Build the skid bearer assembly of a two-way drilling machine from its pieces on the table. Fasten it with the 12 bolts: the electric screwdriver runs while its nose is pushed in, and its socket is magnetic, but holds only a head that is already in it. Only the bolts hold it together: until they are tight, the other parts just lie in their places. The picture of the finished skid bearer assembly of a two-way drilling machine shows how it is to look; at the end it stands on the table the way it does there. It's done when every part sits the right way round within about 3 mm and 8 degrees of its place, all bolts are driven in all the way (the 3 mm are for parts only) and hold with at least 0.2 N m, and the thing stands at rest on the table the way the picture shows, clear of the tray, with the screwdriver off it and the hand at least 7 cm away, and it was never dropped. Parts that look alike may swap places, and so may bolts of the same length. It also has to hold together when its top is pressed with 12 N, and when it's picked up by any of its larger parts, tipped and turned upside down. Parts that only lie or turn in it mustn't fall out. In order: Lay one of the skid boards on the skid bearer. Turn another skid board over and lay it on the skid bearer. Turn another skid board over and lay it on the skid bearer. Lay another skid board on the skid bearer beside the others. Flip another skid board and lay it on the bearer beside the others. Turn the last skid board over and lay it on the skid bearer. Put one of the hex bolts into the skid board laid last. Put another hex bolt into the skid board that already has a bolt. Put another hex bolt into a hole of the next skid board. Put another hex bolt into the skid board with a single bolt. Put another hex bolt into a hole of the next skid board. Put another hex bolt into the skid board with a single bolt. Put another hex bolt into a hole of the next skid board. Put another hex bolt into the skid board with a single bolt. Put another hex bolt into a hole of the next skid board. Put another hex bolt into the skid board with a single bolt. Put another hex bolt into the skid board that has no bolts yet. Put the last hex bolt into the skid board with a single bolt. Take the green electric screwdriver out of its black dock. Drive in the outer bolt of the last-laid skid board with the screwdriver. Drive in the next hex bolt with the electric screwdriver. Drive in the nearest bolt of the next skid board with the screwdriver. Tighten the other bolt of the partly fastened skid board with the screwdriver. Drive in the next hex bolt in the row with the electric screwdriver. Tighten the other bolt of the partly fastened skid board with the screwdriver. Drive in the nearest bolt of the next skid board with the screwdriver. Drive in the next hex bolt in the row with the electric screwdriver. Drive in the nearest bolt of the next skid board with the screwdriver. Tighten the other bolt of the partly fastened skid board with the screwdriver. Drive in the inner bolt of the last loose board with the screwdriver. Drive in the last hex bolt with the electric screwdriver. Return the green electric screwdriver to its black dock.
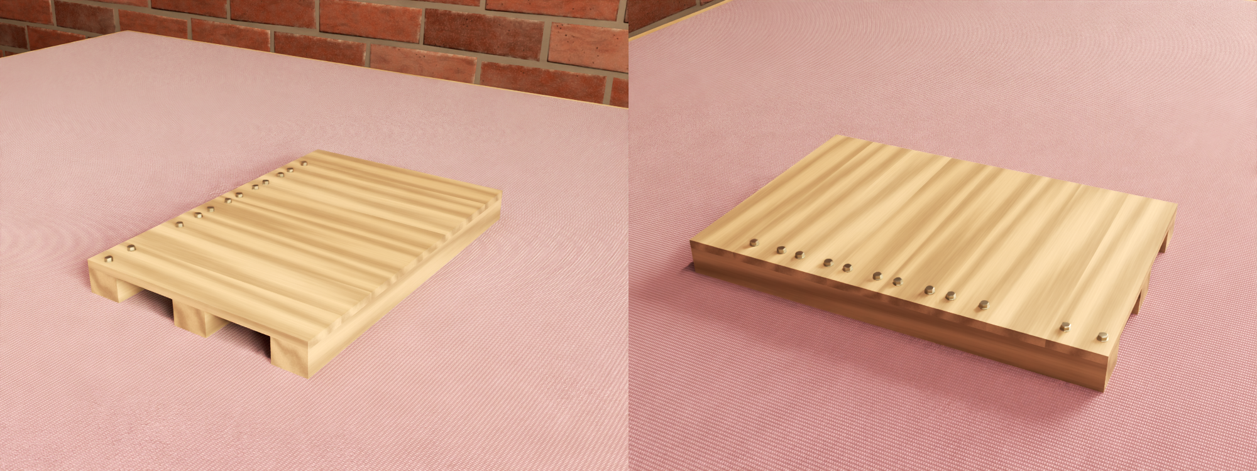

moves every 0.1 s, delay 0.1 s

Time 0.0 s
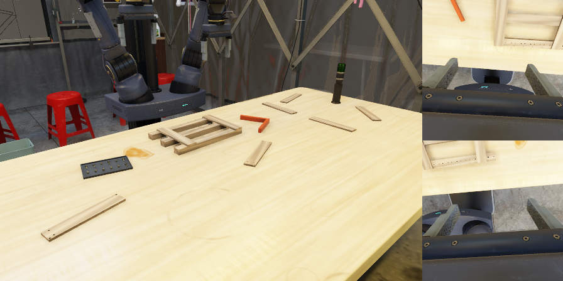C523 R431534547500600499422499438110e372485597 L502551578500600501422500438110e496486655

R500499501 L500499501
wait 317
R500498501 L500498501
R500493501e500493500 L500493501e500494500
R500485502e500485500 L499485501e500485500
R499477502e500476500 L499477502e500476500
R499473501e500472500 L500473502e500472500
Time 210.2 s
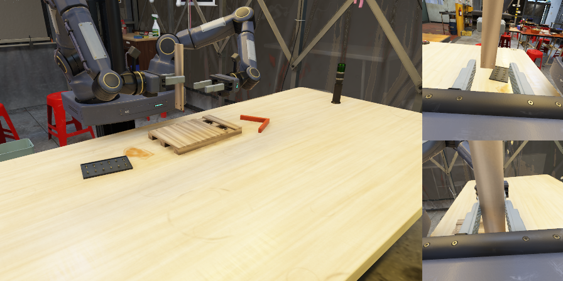C523 R471554500578503563563500422038e394484489 L486565513422500438438500578053e531517611

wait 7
R499499501
hold
hold
hold
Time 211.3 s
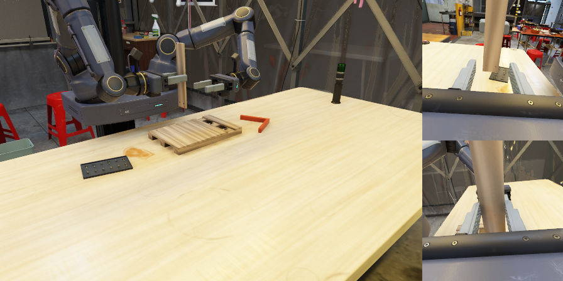C523 R472553502578500562562500422038e395485488 L486565513422500438438500578053e531517611

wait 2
L497499499
L493498496
L487496490
L480495484
L476494481500501500500
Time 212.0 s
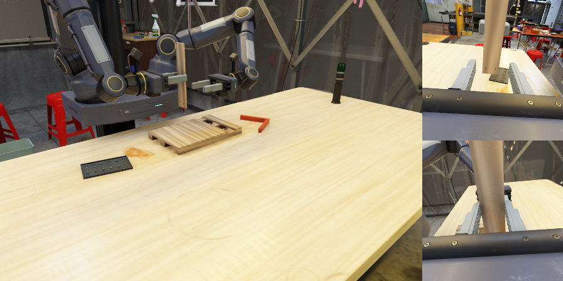C523 R472553502578500562562500422038e395485488 L483565511422500438438500578053e531517610

L476495483
L481497487
L486498491
L491499494
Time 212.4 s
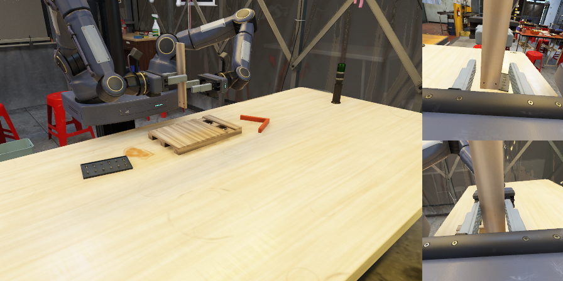C523 R472553502578500562562500422038e395485488 L474563504421500439439500579053e532518604

L495499497
L498500499
hold
hold
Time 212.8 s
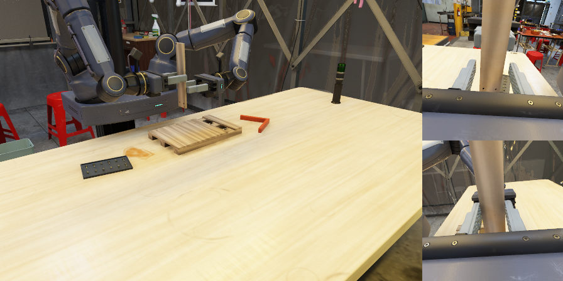C523 R472553502578500562562500422038e395485488 L472563502421500439439500579053e532519602

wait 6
L498499500
L498499499500500499500
hold
hold
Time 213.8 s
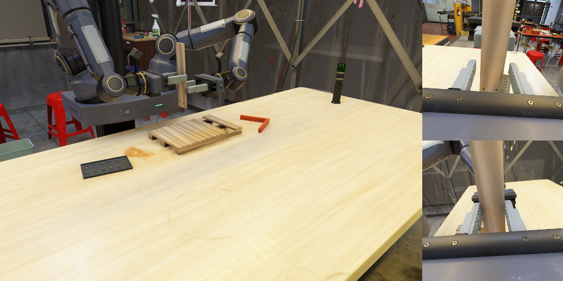C523 R472553502578500562562500422038e395485488 L472563502421501439439500579053e532519602

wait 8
L499500501499500500481
hold
hold
hold
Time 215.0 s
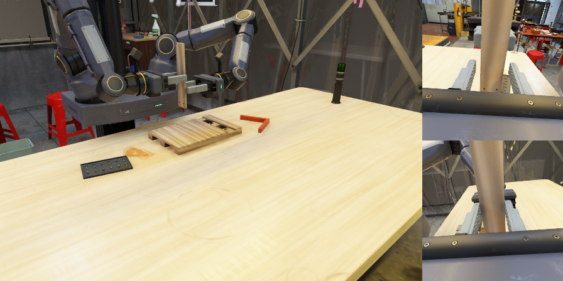C523 R472553502578500562562500422038e395485488 L472563502421500439439501579053e532520602

L499499500
hold
hold
L499499501500500500492
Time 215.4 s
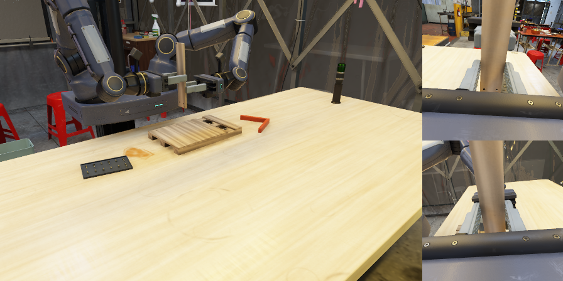C523 R472553502578500562562500422038e395485488 L472563502421500439439501579038e532520602

hold
hold
L499499501500500500504
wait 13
R499500500500500499514
hold
L499499500500500500500
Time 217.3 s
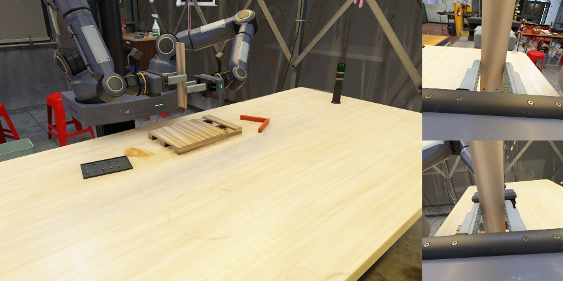C523 R472553502578500562562500422038e395485488 L472563502421500438438501579038e532519602

hold
hold
R499499501
hold
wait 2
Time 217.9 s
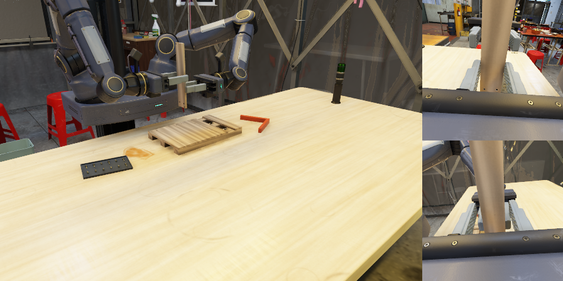C523 R472553502578499562562500422052e395485488 L472563502421500439439501579038e532519602

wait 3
R495499498e502499501 L501500502
R485499489 L504500505
R473500480 L508500508
R463500472 L511500510
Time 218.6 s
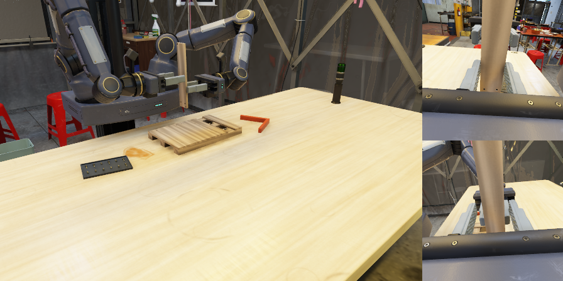C523 R468553499578499562562500422052e394485488 L473563503421500438438501579038e532519602

R464498473499500501500 L510500510501500500500
R475495481498503503500 L507500509505499499500
R487490490496507505500 L505501509511498498500
R488484490493511509500 L508502512518497498500
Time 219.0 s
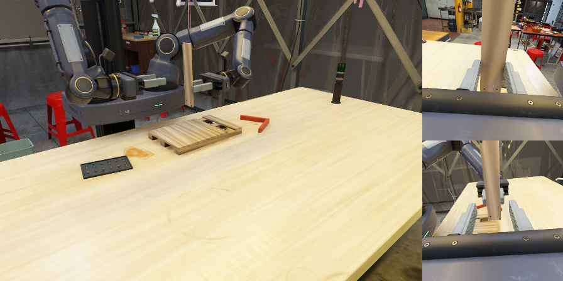C523 R456552490580503560560500420052e387484487 L477564506422504438438497578038e531516606

R482481485491516514500 L511504516524497497500
R474481479491520518500 L513504519528496496500
R468485474491523521500 L514504521531494496500
R463491470492524523500 L516505523531492496500
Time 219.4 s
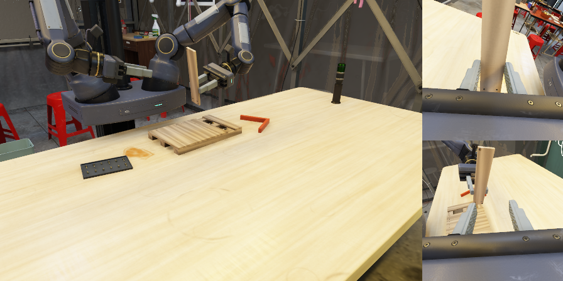C523 R448545483589527537539500408052e374471502 L482566513426530439433474569038e523499608

R460497470494524525500 L516505524529491495500
R458502470496523525500 L516504523526490495500
R455503469498524524500 L516503523525489496500
R453504469500524524500 L517504523524489496500
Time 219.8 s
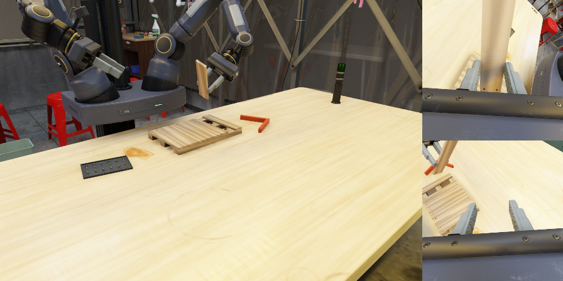C523 R431544470580559504505500400052e355464522 L490568523437558448422455544038e510482608

R452505469503524525500 L516507523523488495500
R452505470505524525500 L515511520522487494500
R451504471506524524500 L513515518521486493500
R449503472509525524500 L513520518521485492500
